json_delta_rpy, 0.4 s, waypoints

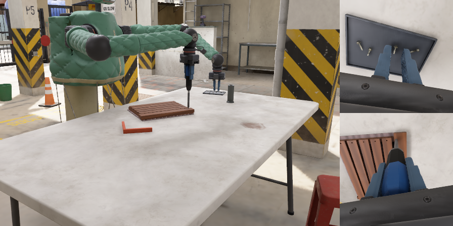R 759 -153 207, -1 0 -100, 87 -50 0, 31. L 734 445 30, 0 0 -100, 100 9 0, 18. Base. Camera 1387 -1719 470, -41 87 -27, 90 43 0

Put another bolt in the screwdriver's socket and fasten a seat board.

{"right": {"position": {"x": -2.0, "y": 1.7, "z": -3.5}, "rotation": {"roll": -0.3, "pitch": -0.2, "yaw": 0.0}, "grip": 0.00}, "left": {"position": {"x": -0.9, "y": 0.2, "z": 0.9}}}
